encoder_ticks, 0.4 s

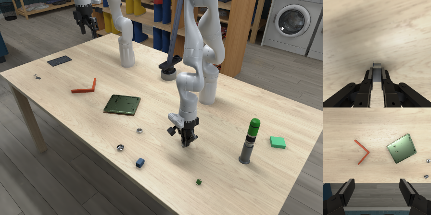R joints -1 14 -33 80 8 87 149, 427 -170 372, 0 0 -100, 0 100 0, 85. L joints -12 37 9 118 -13 26 46, 427 453 32, 0 0 -100, -27 -96 0, 15. Camera 1102 898 831, -60 -52 -61, -66 75 0
2034,2212,1676,2963,2136,3042,3743,85,1912,2463,2155,3391,1905,2344,2576,15

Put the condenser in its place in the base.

2044,2211,1669,2973,2149,3024,3751,85,1916,2441,2160,3388,1910,2369,2572,0
